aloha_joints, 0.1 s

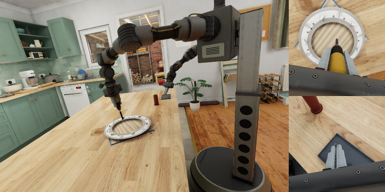R joints 68 26 -106 79 -28 5 -121, 559 -75 48, 11 61 -79, 98 -18 0, 2. L joints 93 56 -115 67 -69 17 -78, 523 545 170, -3 -12 -99, 0 -99 12, 30. Torso joints 805. Base. Camera -186 1061 440, 65 -71 -28, -76 -63 -15
[1.621, 0.979, -2.012, 1.175, -1.212, 0.296, -1.354, 0.27, 1.192, 0.462, -1.854, 1.378, -0.483, 0.094, -2.111, 0.02, 0.805, 0.000, 0.000, 0.000]

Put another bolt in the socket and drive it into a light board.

[1.599, 0.874, -1.980, 1.108, -1.217, 0.343, -1.310, 0.01, 1.191, 0.463, -1.854, 1.378, -0.482, 0.094, -2.112, 0.00, 0.805, 0.000, 0.000, 0.000]
